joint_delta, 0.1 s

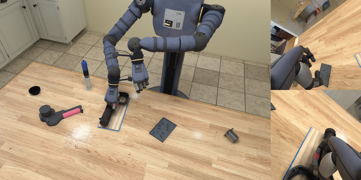R joints 40 32 -50 82 36 -58 33, 614 -174 39, -8 10 -99, 99 13 -6, 8, tips 17 30 106, 18 62 108, 6 45 63, -10 43 56, -22 42 51. L joints 89 -3 -88 61 50 -98 84, 643 -20 274, -5 13 -99, -90 -44 -1, 16, tips 17 -25 106, 17 -69 107, 6 -44 74, -10 -40 66, -22 -39 60. Torso joints 723. Base. Camera 1352 252 1016, -66 -27 -70, -38 92 0

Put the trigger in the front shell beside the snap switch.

R502502501505503493500492t499503498i501494497m500500501r500500500l500500500 L500500500501500500500501t500500500i500500500m500500500r500500500l500500500 B500500500
